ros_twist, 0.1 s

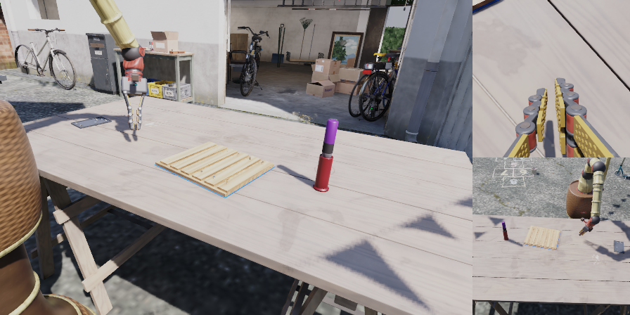R 566 -76 79, -33 -24 -91, -76 64 11, 10. Base. Camera -214 -897 437, 82 40 -41, 45 -89 4

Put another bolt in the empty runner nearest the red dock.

twist: {linear: {x: 0.068, y: 0.225, z: -0.007}, angular: {x: 0.12, y: -0.12, z: 0.38}}
gripper: {position: 0.010}
cmd_vel: {linear: {x: 0.000, y: 0.000}, angular: {z: 0.00}}
